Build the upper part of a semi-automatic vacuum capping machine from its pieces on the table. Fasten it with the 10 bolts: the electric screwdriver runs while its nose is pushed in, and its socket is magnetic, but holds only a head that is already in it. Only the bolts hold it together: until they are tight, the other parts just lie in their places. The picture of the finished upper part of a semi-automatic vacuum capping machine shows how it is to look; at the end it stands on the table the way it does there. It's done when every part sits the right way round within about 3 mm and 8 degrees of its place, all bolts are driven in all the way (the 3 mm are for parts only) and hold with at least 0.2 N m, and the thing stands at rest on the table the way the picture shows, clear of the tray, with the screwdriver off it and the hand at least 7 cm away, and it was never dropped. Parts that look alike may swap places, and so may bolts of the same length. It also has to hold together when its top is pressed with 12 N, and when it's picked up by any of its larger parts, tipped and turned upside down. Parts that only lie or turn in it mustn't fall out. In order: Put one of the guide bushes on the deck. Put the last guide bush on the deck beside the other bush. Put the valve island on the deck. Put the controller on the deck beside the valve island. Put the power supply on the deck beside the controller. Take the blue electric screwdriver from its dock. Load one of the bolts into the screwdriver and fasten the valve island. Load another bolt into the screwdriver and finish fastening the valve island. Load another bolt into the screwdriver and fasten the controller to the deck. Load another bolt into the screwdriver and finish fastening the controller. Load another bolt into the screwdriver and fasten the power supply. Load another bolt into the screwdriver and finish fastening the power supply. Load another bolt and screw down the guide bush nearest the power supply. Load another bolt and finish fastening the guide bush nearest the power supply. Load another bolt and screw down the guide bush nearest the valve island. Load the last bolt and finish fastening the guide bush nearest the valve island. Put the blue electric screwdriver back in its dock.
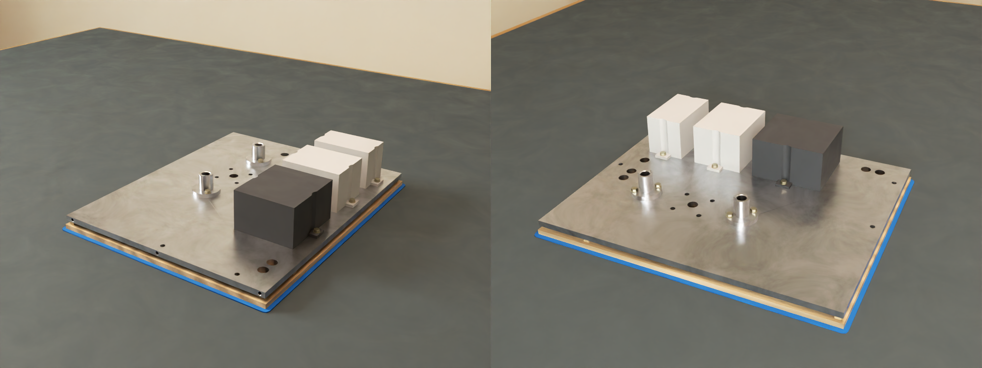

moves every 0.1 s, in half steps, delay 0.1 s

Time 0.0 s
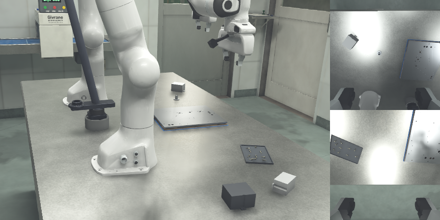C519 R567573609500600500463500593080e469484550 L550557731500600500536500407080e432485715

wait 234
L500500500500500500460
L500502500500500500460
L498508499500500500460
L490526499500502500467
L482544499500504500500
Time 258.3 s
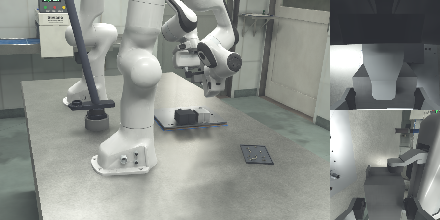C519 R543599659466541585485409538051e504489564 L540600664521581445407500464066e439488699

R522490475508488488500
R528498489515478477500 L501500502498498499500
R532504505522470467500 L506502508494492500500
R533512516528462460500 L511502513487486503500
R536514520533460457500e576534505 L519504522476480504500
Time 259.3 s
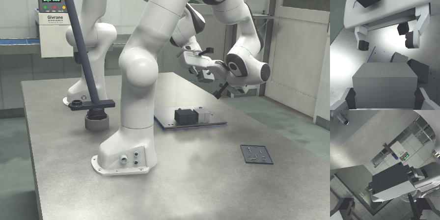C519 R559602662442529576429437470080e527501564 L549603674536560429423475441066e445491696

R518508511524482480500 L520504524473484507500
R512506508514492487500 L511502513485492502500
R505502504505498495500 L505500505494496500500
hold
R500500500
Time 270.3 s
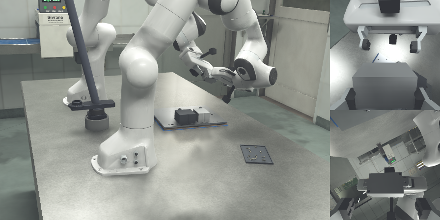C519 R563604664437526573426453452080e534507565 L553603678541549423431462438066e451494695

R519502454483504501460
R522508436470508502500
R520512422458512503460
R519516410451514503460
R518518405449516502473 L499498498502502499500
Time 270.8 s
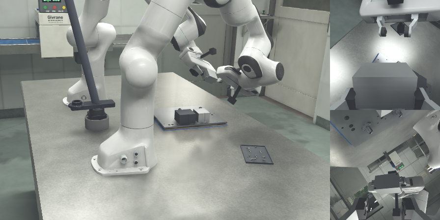C519 R568605650441540570424443468037e529502562 L553603678541549423431462439066e451494695

R519520404448520500500 L494500492510506494500
R519520404449522498500 L488504482519514491500
R519520404451524499500 L479508471529524485500
R519522404451528497500 L473508463537534479500
R519520404452528495500 L469508456542540476500
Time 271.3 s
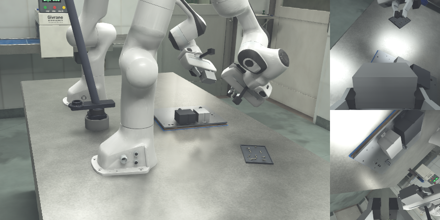C519 R573610624453569555423437513010e518494558 L550604675537557426422475442066e449493695

R518518405454530493500 L467510453544544477500
R521518404457532492500 L467512453543548479500
R521518404457534490500 L469510456541550480500
R519520404458536488500 L471510456538552482500
R519520404461536485500 L476510458537554486500e488504476
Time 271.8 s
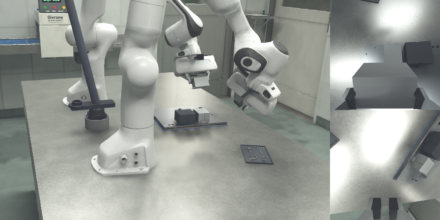C519 R579615598471589534431456558010e510489555 L542607663522577440403511478066e443491692

R521520404463536483500 L493510465535556487500
R521518404464538481500 L514510473532558488500
R519516412468536483500 L533510480529558492500
R515514423474530482500 L544510483527560493500e531536449
R511512445483520487500 L550510485524562496500
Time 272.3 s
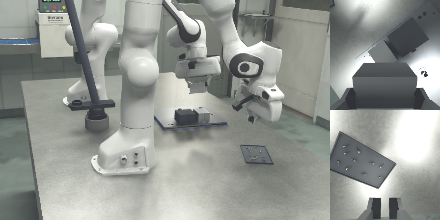C519 R584620572493599509454489588010e506488552 L542610654505592460409520537066e445495683

R507508469490512491500 L550510483523562498500
R504504487 L552510486520560502500
L552510486517562505500e547556465
R500500500498500499500 L546518490515556506500
L538532490511546505500
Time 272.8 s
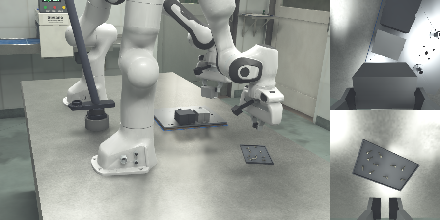C519 R586622564500600501463500593010e507488551 L556613650487598483447507585066e457508672

L525554492507530504500
L513572497503516503500
L504576499e523542484
L502564501
L500548500
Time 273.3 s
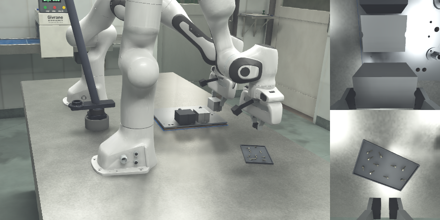C519 R586622564500600500463500593010e507488551 L562628649480598494471499596066e467522667

L502532501
L500520500
L500508500
hold
hold
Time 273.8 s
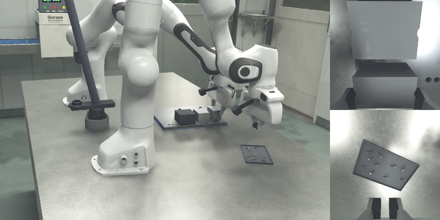C519 R586622564500600500463500593010e507488551 L562636649480598494470500595066e469526666

L500500500
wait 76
R500500500500504500500 L500502500
R500502500500510500500
R499508502500526500500 L500504500
R499516504500544500500
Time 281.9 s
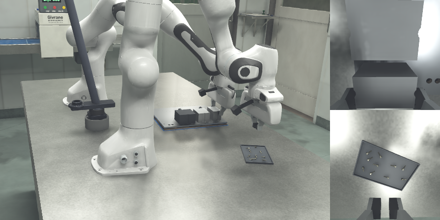C519 R586622564500600500469500595010e507488551 L562637649480598494470500595066e469527666

R497522503500564500500 L500502500
R497526503502578501500
R497530503502586501500 L500502500
R496530505500586500500
R496530505500586500500
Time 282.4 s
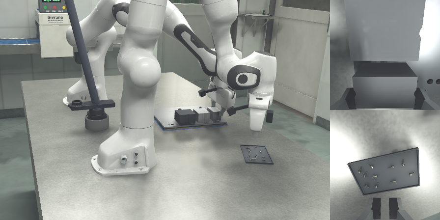C519 R585629565500600500536500593010e512490553 L562637649480598494470500595066e469527666

R496528505500586500500 L500500500
R495530503500584500500
R497530503500582500500 L501502498
R497532503500572500500
R499532504500558500500 L500502500
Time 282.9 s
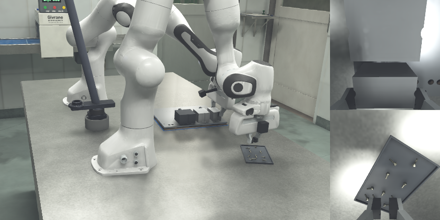C519 R584637566500600500592500539010e518494559 L562638649480598494470500595066e469527666

R498534501500536500500
R500530500500516500500 L500502500
R500520500
R500510500
R500504500
